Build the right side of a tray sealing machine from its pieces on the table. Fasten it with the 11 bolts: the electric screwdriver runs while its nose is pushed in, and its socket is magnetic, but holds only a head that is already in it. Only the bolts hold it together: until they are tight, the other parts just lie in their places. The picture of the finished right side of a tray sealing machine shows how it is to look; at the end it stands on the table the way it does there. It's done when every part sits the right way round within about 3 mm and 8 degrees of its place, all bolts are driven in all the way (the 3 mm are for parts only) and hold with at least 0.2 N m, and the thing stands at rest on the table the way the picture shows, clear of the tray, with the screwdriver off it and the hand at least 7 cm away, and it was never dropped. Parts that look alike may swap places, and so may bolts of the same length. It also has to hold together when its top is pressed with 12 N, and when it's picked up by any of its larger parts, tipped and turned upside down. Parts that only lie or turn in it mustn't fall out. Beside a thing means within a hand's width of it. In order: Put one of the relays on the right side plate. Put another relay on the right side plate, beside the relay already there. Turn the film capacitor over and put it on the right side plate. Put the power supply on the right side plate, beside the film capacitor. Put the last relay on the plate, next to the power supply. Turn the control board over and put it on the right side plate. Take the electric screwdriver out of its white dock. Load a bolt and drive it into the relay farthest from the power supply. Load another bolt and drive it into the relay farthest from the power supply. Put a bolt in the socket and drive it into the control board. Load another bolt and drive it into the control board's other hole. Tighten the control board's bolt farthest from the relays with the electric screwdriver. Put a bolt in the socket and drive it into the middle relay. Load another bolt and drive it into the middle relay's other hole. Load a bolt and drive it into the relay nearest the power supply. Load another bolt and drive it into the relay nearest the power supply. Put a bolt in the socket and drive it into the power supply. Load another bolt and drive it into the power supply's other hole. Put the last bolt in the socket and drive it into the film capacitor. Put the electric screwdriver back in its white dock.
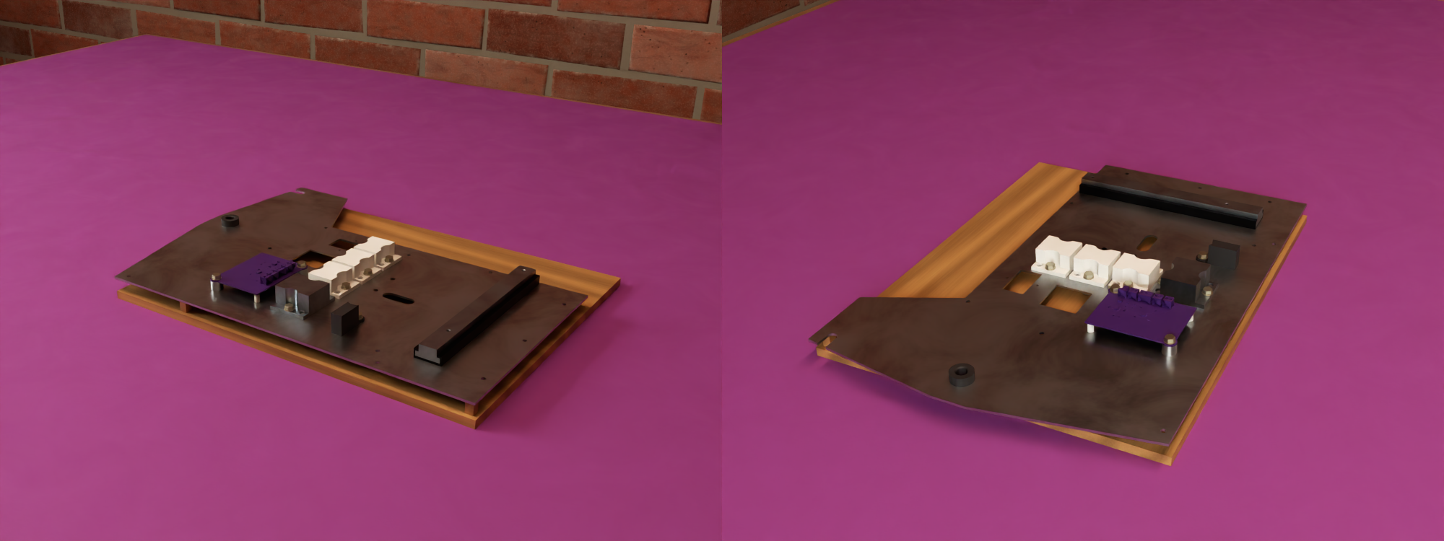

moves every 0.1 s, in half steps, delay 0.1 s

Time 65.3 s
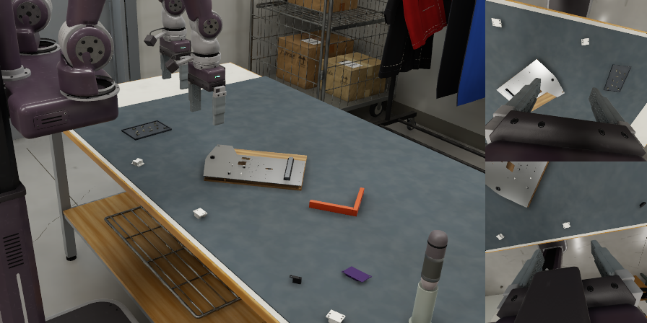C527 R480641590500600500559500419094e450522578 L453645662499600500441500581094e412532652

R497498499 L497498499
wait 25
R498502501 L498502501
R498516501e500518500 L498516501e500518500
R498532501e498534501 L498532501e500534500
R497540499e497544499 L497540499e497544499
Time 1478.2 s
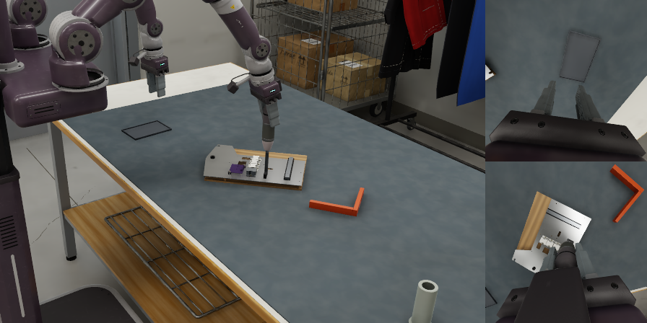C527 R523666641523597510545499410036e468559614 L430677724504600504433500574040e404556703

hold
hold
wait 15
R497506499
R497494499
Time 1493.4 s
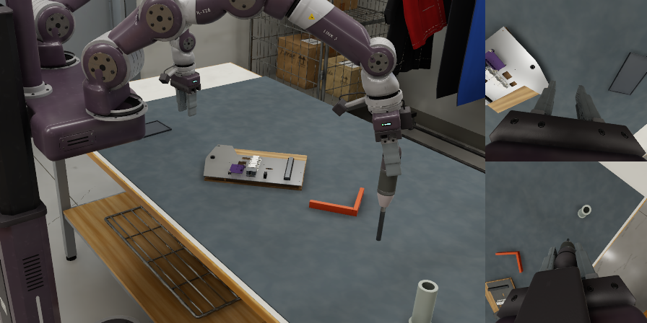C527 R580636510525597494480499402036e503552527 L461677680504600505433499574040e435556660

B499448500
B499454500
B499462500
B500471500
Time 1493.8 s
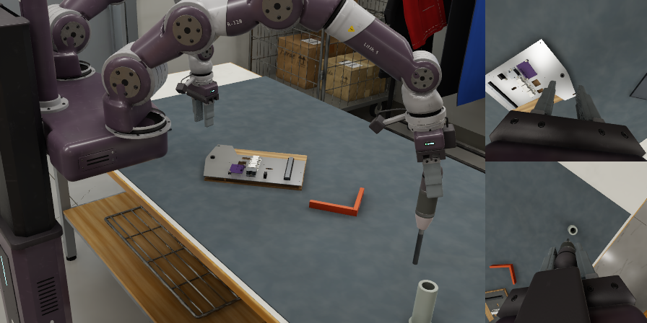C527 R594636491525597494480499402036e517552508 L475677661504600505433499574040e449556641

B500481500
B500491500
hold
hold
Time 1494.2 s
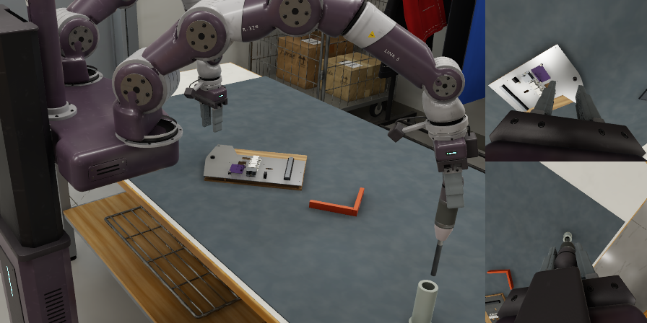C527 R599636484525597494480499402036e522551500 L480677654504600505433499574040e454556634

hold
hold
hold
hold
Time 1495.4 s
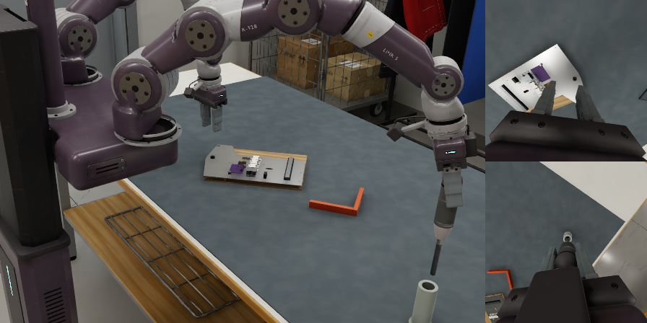C527 R599636484525597494480499402036e522552500 L480677654504600504433499574040e454556634

hold
R496496502
R495508503
R495520504
R494532505
R494538505
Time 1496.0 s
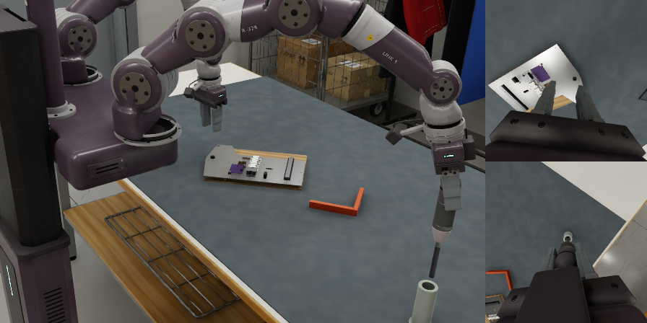C527 R599638484525597494480499402036e523553500 L480677654504600504433499574040e454556634

R493546503
R495550503
R496554500
R496552500
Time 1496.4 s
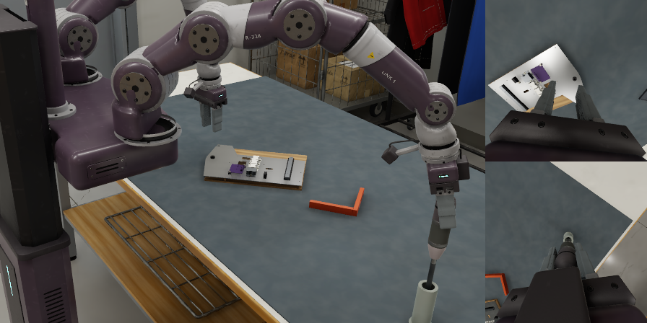C527 R598651485525597494480499402036e526561500 L480677654504600504433500574040e454556634

R496548500
R496544502
R496530502
R496518502
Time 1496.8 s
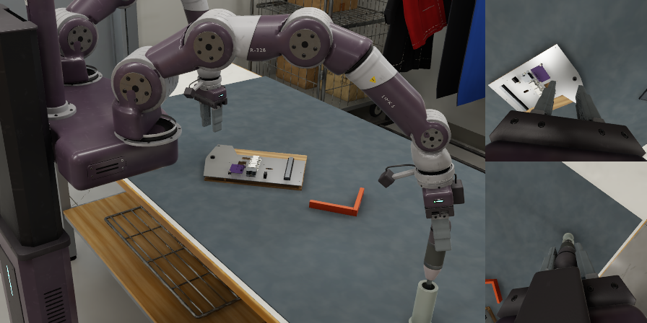C527 R598663485525597494480499402036e528567500 L480677654504600504433499574040e454556634

R496510500
R496508502
R496506502
R496506502
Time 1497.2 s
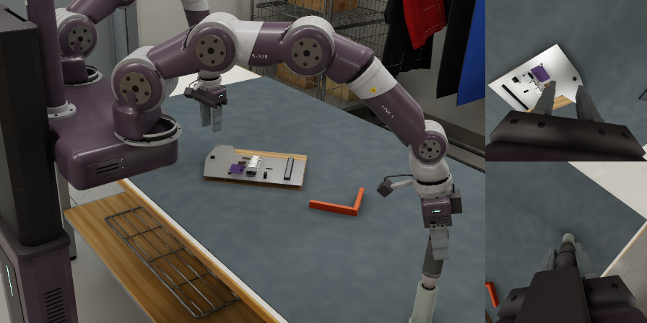C527 R598666485525597494480499402036e529569500 L480677654504600504433500574040e454556634

hold
hold
hold
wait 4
R499498503501500497516
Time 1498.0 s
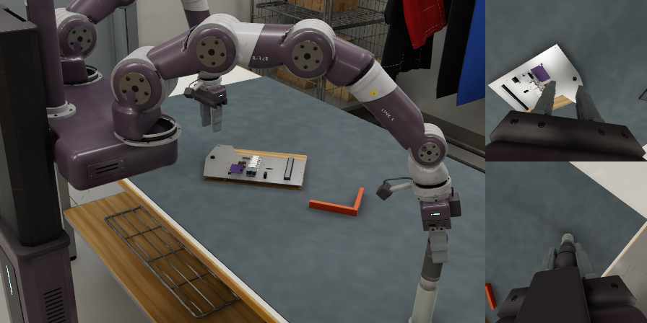C527 R598667485525597493480498402036e529570500 L480677654504600504433499574040e454556634

hold
hold
hold
R496494500502500499506
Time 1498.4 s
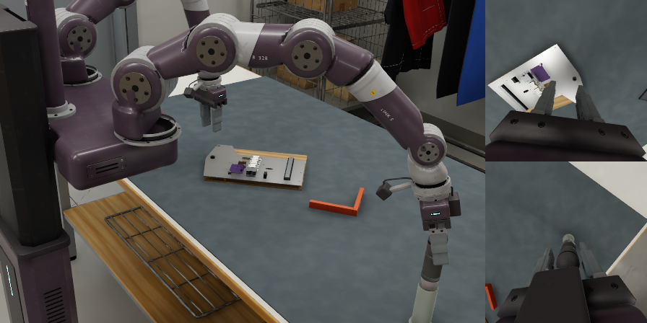C527 R599667485526596493480498402052e529570500 L480677654504600504433500574040e454556634

R492480502
R487464501500500500510
R484446503
R482434504500500500509
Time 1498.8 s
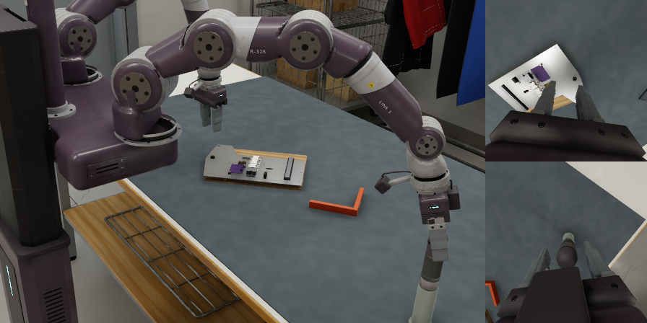C527 R597662485526596494480499402068e528567500 L480677654504600504433499574040e454556634

R482432504
R482440504501500502503
R486456502
R490472502
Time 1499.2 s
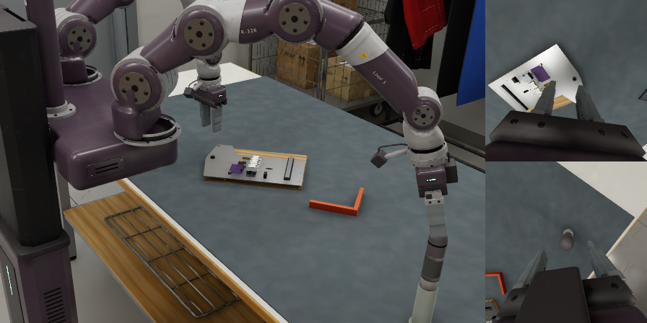C527 R594648486526596494480499402080e522554501 L480677654504600504433500574040e454556634

R494486501
hold
hold
hold
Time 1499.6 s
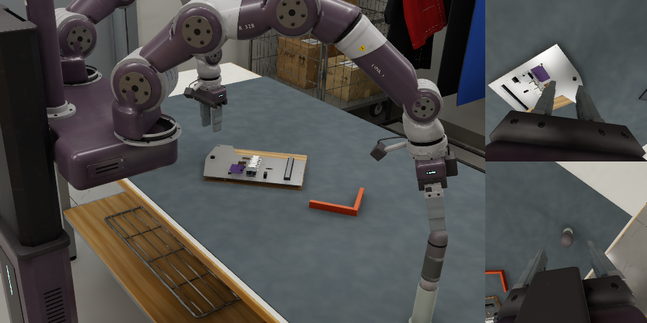C527 R593647486525597494480499402080e522553501 L480677654504600504433499574040e454556634

hold
hold
hold
hold
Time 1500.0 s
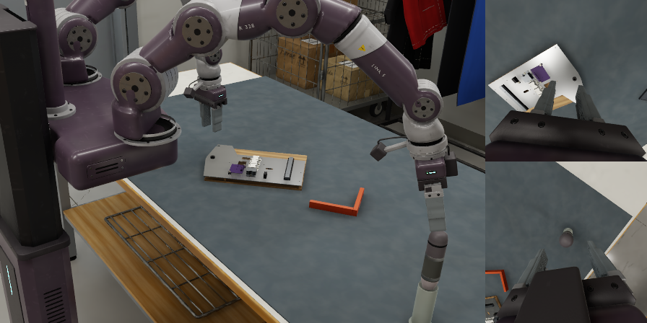C527 R593647486525597494480499402080e522553501 L480677654504600504433500574040e454556634

hold
hold
hold
hold
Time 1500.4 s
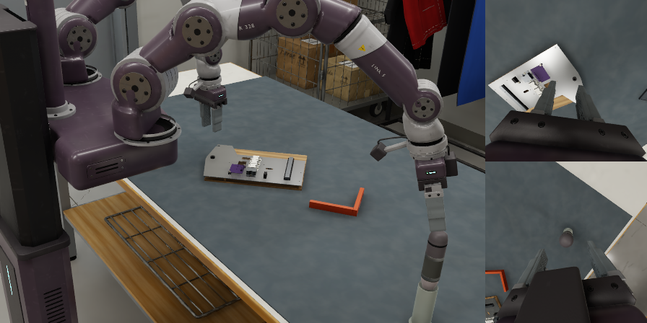C527 R593647486525597494480499402080e522553501 L480677654504600504433500574040e454556634

done
